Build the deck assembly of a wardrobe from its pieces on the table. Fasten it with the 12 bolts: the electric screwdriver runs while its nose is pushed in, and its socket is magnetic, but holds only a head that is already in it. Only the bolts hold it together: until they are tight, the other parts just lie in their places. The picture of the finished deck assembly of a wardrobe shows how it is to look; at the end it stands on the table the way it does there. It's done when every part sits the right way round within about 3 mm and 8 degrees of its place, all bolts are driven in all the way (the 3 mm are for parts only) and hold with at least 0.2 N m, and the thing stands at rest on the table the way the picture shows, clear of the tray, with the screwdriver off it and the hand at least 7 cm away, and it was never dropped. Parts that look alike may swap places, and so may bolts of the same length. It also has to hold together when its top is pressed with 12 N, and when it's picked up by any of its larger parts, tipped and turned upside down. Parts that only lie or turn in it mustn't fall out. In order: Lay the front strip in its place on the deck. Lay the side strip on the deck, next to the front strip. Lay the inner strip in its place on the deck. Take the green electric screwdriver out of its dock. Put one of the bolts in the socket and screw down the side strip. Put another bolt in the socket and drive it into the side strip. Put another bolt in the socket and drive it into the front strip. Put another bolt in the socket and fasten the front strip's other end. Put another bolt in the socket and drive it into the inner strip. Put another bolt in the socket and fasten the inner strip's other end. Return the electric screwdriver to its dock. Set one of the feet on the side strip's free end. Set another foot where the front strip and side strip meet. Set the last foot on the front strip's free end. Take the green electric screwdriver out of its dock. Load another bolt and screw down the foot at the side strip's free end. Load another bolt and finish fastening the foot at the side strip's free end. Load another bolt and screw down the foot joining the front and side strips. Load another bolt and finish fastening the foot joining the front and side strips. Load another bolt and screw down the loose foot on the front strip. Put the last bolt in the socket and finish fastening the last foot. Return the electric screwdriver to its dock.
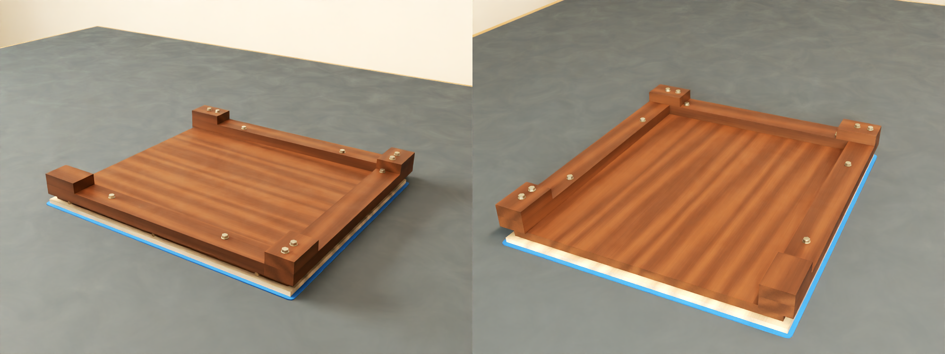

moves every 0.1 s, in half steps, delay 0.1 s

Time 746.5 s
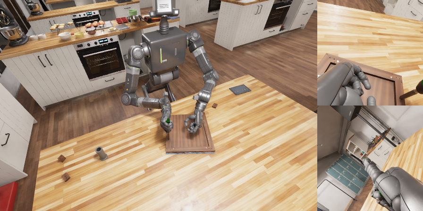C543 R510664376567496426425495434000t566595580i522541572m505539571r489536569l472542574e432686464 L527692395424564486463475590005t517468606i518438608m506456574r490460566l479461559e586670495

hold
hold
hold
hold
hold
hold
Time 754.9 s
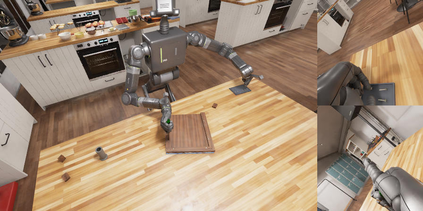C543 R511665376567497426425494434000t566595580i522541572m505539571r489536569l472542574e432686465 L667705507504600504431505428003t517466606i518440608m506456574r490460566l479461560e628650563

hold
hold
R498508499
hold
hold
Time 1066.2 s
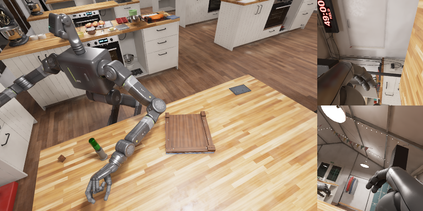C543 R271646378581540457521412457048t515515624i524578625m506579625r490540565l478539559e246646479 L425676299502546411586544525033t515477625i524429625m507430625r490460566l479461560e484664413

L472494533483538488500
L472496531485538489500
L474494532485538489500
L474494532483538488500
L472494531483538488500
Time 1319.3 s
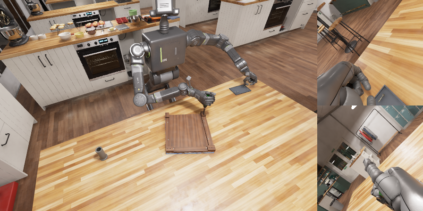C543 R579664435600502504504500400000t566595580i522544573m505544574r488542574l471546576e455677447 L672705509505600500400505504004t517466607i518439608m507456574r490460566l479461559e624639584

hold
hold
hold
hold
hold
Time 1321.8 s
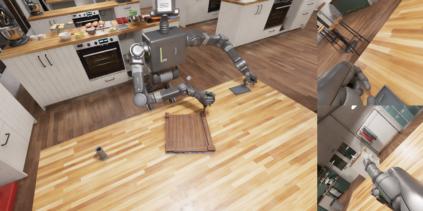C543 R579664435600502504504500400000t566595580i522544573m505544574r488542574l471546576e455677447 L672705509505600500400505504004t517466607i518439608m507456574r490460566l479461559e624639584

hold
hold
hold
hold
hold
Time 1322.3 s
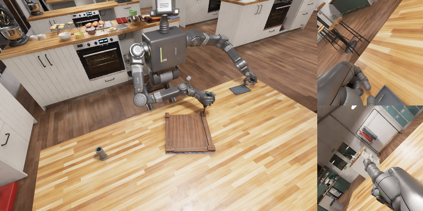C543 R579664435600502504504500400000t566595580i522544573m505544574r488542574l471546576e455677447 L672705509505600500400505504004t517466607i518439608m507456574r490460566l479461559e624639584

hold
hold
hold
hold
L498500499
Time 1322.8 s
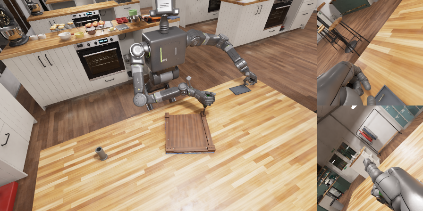C543 R579664435600502504504500400000t566595580i522544573m505544574r488542573l471546576e455677447 L672705509505600500400505504004t517466607i518439608m507456574r490460566l479461559e624639584

R498504499 L498512499
R498500499 L496526498
R498492499 L496540498500502500500
R499486497 L494546499
R499480497 L496538500501502498500
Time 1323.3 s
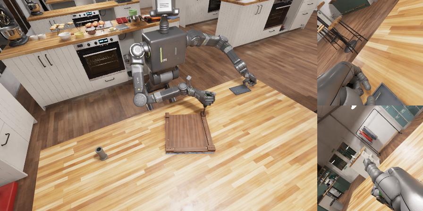C543 R580663435600502504504500400000t566595580i522544573m505544574r488542573l471546576e455676447 L672709509505600500400505504004t517466607i518439608m507456574r490460566l479461559e623642584

R498476499 L497524501
hold
Rl500499498
L498498499
hold
hold
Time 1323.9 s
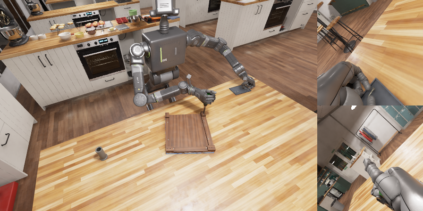C543 R580661435600501504504500400000t565595580i522544573m505543574r488542573l471546575e456676446 L672715509506600500400506505003t517466607i518439608m507456574r490460566l479461559e621647583

hold
Li500501500
L498500499
hold
L493500501
L487500500
L482500501
L483500499
L482500501
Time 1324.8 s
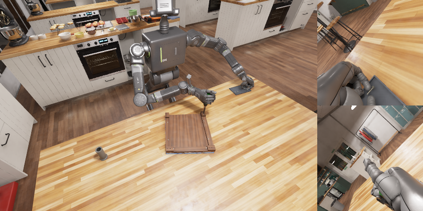C543 R580661435600501504504500400000t565595580i522544573m505543574r488542573l471546575e456676446 L669716509506600500400506505003t517466607i518440608m507456574r490460566l479461559e621647583

L484500501
hold
hold
Lt501500500
Lt501501500
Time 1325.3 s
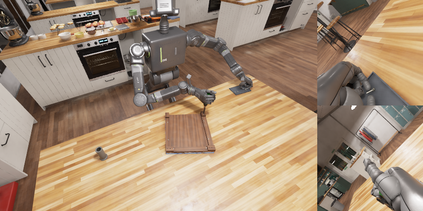C543 R580661435600501504504500400000t565595580i522544573m505543574r488542573l471546575e456676446 L667716509506600500400506505003t517466606i518440608m507456574r490460566l479461559e620647584

hold
Le476542504
L498496499
L496492498
L498482499
L503468499500500500500t499500500
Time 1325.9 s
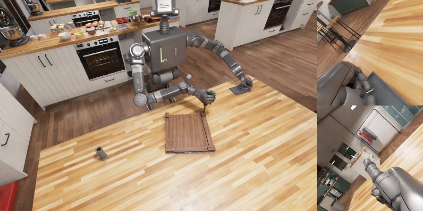C543 R580661435600501504504500400000t565595580i522544573m505543574r488542573l471546575e456676446 L667716509505600500400505505003t518466606i518440608m507456574r490460566l479461559e617652585

L504458500
L503460499
L501468498
hold
hold
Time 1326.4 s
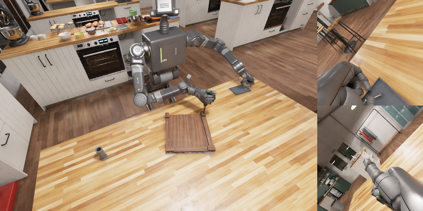C543 R580661435600501504504500400000t565595580i522544573m505543574r488542573l471546575e456676446 L668708509505600500400505505003t517467606i518440608m507456574r490460566l479461559e619648586

hold
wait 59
L498500499500506500500
L500506500499512497500
L500516500498520495500
L500524500499524493500
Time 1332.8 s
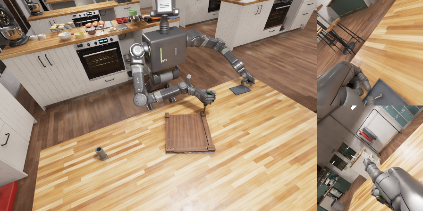C543 R580661435600501504504500400000t565595580i522544573m505543574r488542573l471546575e456676446 L668708509506600500401506508003t517466606i518440608m507456574r490460566l479461559e619648586

L497528501499524493500
L497524501498516495500
L498520499499508497500
L499512497
L499506497e503498499
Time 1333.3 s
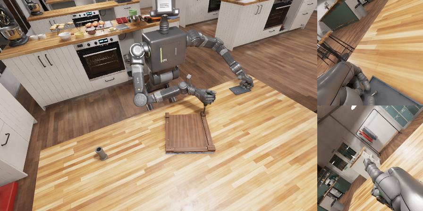C543 R580661435600501504504500400000t565595580i522544573m505543574r488542573l471546575e456676446 L668714509510599498403510523003t517467606i518440608m507456574r490460566l479461559e617649589

L498500499
hold
hold
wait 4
L498500499
L498502499
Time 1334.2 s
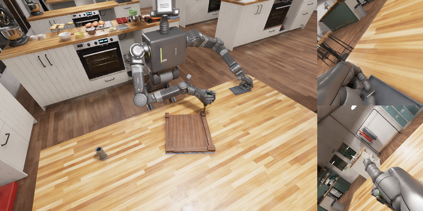C543 R580661435600501504504500400000t565595580i522544573m505543574r488542573l471546575e456676446 L668715509510599498403510523003t517467606i518440608m507456574r490460566l479461559e617649589

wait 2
L500500500t500499500i500501500
Li500502499
Lt501496498i501504498m500500498r500500498l500500498
Lt501494497i501506497m500500497r500500497l501500497
L498500499t501494497m500500497r500500497
Lt501495498i501504498m500500497r500500497l501499497
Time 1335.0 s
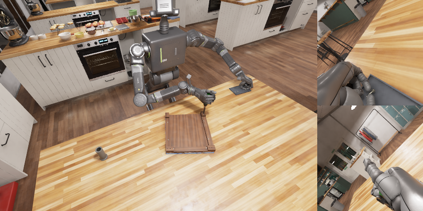C543 R580661435600501504504500400000t565595580i522544573m505543574r488542573l471546575e456676446 L668716509510599498403510523000t518463605i519444606m507456573r490460564l479461558e617649589

L498500499t500498500i500502500m500500497r500500497
Lt500498500m500500497l500500498
Lt500500501m500500497r500500497l500500498
Lm500500497
L500502500i500502500r500499499l500499499
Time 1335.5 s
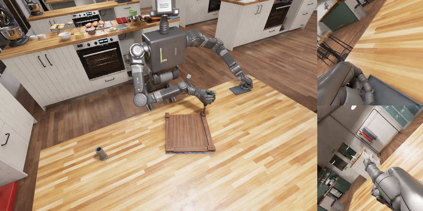C543 R579661435600501504504500400000t565595580i522544573m505543574r488542573l471546575e456676446 L668716509510599497403510523000t518460604i519446606m507456568r490460560l479460554e617649588

Lr500498500
Lm500500501l500500501
Lt500499501
Lt500497500i500502499
L498500499i500503499m500500499r500500499l500499499
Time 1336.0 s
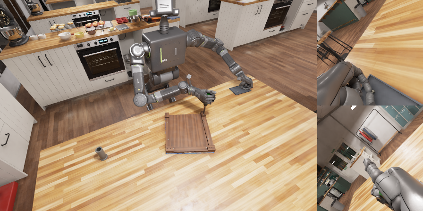C543 R580661435600501504504500400000t565595580i522544573m505543574r488542573l471546575e456676446 L669717509510599498403510523000t518461604i519447607m507456567r490458560l479460554e617649588

Lt501496499i501504498
Lt501496498i501505497m500499498r500499498l500499498
Lt501497499i501504498m500499498
Lt500498500i500503499m499500500
Lm500501501r500501501l501501501
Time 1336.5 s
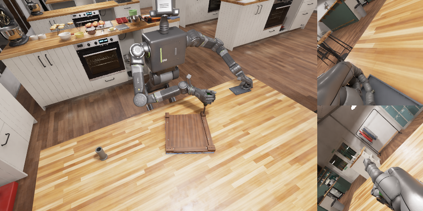C543 R580661435600501504504500400000t565595580i522544573m505543574r488542573l471546575e456676446 L669716508510599497403510523000t518460604i519447607m507455565r490458558l478459552e617649588

Lm500501502
Lm500500502r500501502l500501502e403642486
hold
L495502502500500500500l500500501
L497494503
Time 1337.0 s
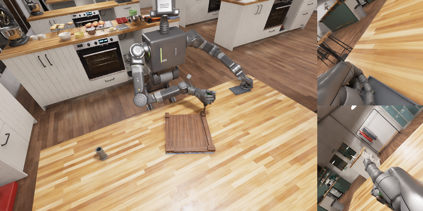C543 R580661435600501504504500400000t565595580i522544573m505543574r488542573l471546575e456676446 L669716508510599497403510523000t518460605i519447607m506456567r490459560l478460554e608664587

L498482499
L500470500
L498464499t501497499i501504498
L496466498
L498476499t501496498i501505497m500500499r500500499l500499499
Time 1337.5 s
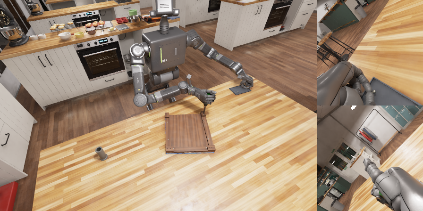C543 R580661435600501504504500400000t565595580i522544573m505543574r488542573l471546575e456676446 L669712508510599497403511524000t518460605i519447607m506456567r490459560l479460554e606666587

Lt501495498m500500498r499499498
Lt501494497i501506496l500499498
L498498499m500499498r500499498
Lm500499498r500499498l500499498
Lm500499498
hold
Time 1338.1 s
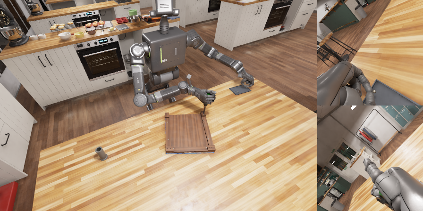C543 R580661435600501504504500400000t565595580i522544573m505543574r488542573l471546575e456676446 L668709508510599497403511524000t518460606i519447607m506455564r490457557l478458552e606665588

Lr500500499
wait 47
R498494499 L496496498
R496488498 L495490496499502502500
R496478498500502500500 L489482491497502505500
R493466497500508500500 L479476484494506508500
R488450497502514501500 L464472473491508511500
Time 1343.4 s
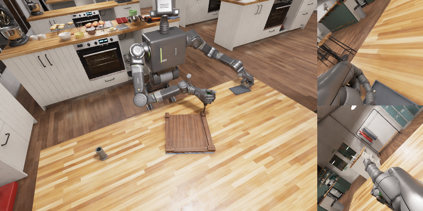C543 R579659435600501503503501400000t565595580i522544573m505543574r488542573l471546575e456675446 L668708508509600497404510525000t518460606i519447607m506455563r490457556l478458551e607664588

R483432494503520499500 L449470461488512517500e507492499
R477420492503528499500 L439468450486514522500
R474412490503534497500 L429470443482518525500
R470410488503540497500 L420472439479520528500
R469410486503540497500e573486505 L416474437478520529500
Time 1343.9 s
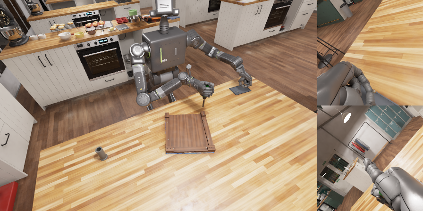C543 R575643433599500485485502401000t565595580i522544573m505543574r488542573l471546575e463674445 L655702498494599486406499534000t518460606i519447607m506455563r490457556l478458551e608664587

R467412481503540499500 L414474434480520530500
R467416472503536499500 L414474434480520530500
R466422460502530501500e550466488 L416476435479520528500
R463424446502526501500r500500497 L416476435478520529500
R460428433499520502500 L416478435478520529500
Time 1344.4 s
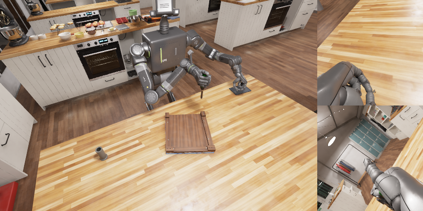C543 R567624427590499457457505410000t565595580i522544573m505543574r488542573l471545575e477670445 L635696483468591473415485550000t518460606i519447607m506455563r490457556l478458551e608667582

R461436423498516504500e494458464 L418480434480520530500
R459440417497514505500 L417480431479520528500
R459440417497512505500 L416478429479520528500
R460444424498510504500 L415478430479520528500
R465452438497508503500 L418478434480520530500
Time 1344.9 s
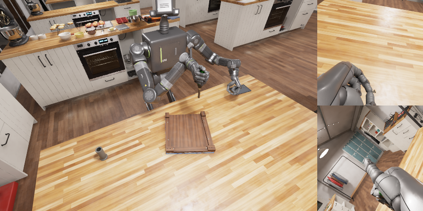C543 R558609408583501445445503417000t565595580i522544573m505543573r489541573l471545575e476660437 L614690466443575466429476566000t518460606i519447607m506455563r490457556l478458551e607673572

R472462452497508503500 L418478434478520529500
R480474467e490478482 L418478434478518529500
R488480479499504502500 L418480434479518528500
L417482431479520528500
L416482433479520528500
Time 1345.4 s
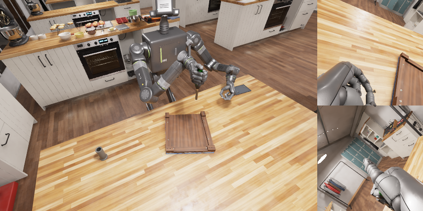C543 R552601397581501441441500419000t565595580i522544573m505543573r489541573l471545575e473654432 L594685450422552466447474581000t518460606i519447607m506455563r490457556l478458551e602681559

L415480432480520530500
L416478433480518530500
L419478432479518528500
L419478432479518528500
L418478434479520528500
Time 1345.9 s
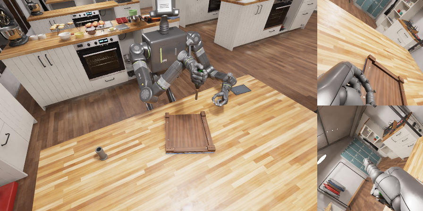C543 R552601397580501440440500420000t565595580i522544573m505543573r489541573l471545575e474654432 L574680434407526473467479592000t518460606i519447607m506455563r490457556l478458551e593688542

L416478433479520528500
L416478435479518528500e457498425
L414478434480518528500e476488427
L417480436481518527500e489478429
L423484438482516525500
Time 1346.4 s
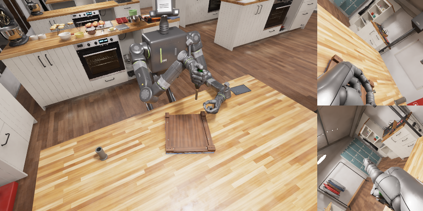C543 R552600397580501440440500420000t565595580i522544573m505543573r489541573l471545575e473654432 L554674418401500487487490599000t518460606i519447607m506455563r490457556l478458551e583688523

R497496501 L436486447485512519500
L448488461488510517500
L462488472492508512500
L476492485495504506500
L488494492
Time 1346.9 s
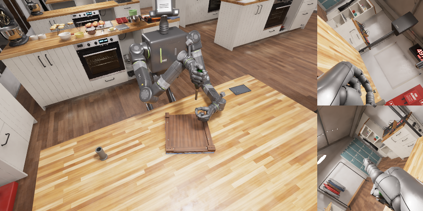C543 R552601396580501440440500420000t565595580i522544573m505543573r489541573l471545575e473654432 L539671407401483499499500600000t518460606i519447607m506455563r490457556l478458551e574684508

hold
L499498502500500500500
R499496502502500501500
hold
hold
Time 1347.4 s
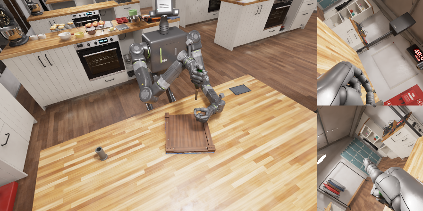C543 R552600396580501440440500420000t565595580i522544573m505543573r489541573l471545575e473654432 L538670406402482500500502600000t518460606i519447607m506455563r490457556l478458551e573684506

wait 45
R499502502500502500500 L501498503500498500500
R502510501499508502500 L501496503500496500500e505504509
R500524500499516502500 L501498503500488500500
R495540496501526503500 L501498503500480500500
R491554491502534501500 L500498504500474500500e499522541
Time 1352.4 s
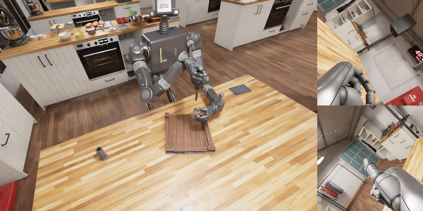C543 R552603396577501437437500423000t565595580i522544573m505543573r489541573l471545575e475655433 L538670405402482497497501600000t518460606i519447607m506455563r490457556l478458551e574685508

R487560490501540503500 L498498504500470500500e507520547
R488560492499538502500 L497498505499468502500e511518547
R490558493499530502500 L496498505499468502500
R494548495500518500500 L497498505500472500500
R497534497502510501500 L497498503500480500500
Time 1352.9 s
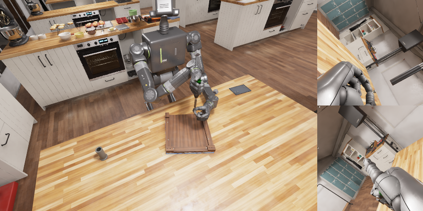C543 R549617393557501418418499443000t565595580i522544573m505543573r489541573l471545575e479660438 L538670405405482473473501596000t518459606i519447607m506455563r490457556l478458551e574689518

R498520499 L499498502500488500500
R499508502
hold
hold
hold
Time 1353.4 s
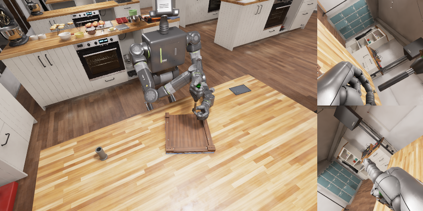C543 R548622392553502415415499447000t565595580i522544573m505543573r489541573l471545575e479662439 L538671405408482464464501593000t518459606i519447607m506455563r490457556l478458551e572691521

R497496501 L498496504
hold
hold
L497498501
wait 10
Lt500494497
hold
hold
hold
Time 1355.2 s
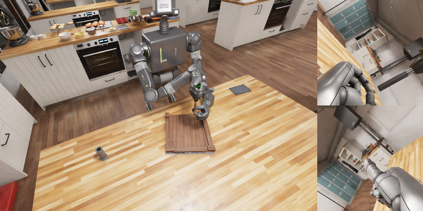C543 R548622392553502415415499447000t565595580i522544573m505543573r489541573l471545575e479662439 L538670405408482464464501593000t518459606i519447607m506455563r490457556l478458551e572691521

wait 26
R499500502
R500504504
R500506504
R498504504
R499502502
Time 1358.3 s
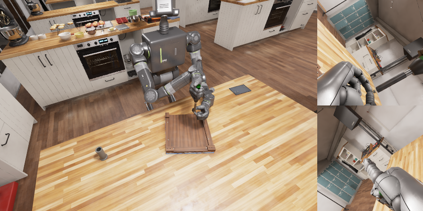C543 R549624392553502415415499447000t565595580i522544573m505543573r489541573l471545575e479663440 L538670405408482464464501593000t518459606i519447607m506455563r490457556l478458551e572691521

R499502502
R499502502
R499502502
R497502501
R497502501
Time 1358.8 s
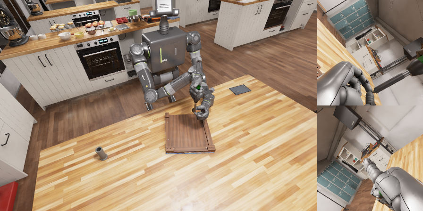C543 R549625392553502415415499447000t565595580i522544573m505543573r489541573l471545575e478663440 L538671405408482464464501593000t517459606i519447607m506455563r490457556l478458551e572691521

L499496502
R499500502
hold
Lt502494496
hold
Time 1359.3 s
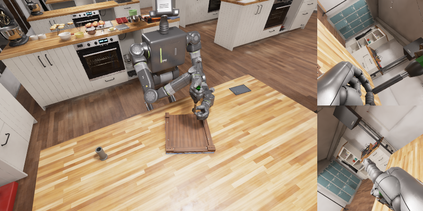C543 R549625392553502415415499447000t565595580i522544573m505543573r489541573l471545575e478664440 L538670405408482464464501593000t517459606i519447607m506455563r490457556l478458551e572691521

hold
hold
Re538570586
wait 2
R498494504498500499500
hold
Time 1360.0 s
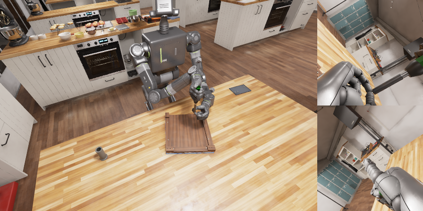C543 R549625392553502415415499447000t565595580i522544573m505543573r489541573l471545575e483672451 L538670405408482465464501593000t518460605i519447607m506455563r490457556l478458551e572691522

R497498501
hold
hold
hold
hold
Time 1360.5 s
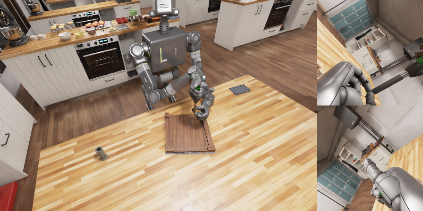C543 R549625392553502415415499447000t565595580i522544573m505543573r489541573l471545575e483673451 L538670405408482464464501593000t518460605i519447607m506455563r490457556l478458551e572691521

R499498502
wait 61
Lt501494497i501505497
Lt500498499i500502499
R499496502e496494489 Lt500501500i500499500
hold
Lt500502500i500498500
Lt500503500i500497500
Lt500505500i499494500m500500501r500500501
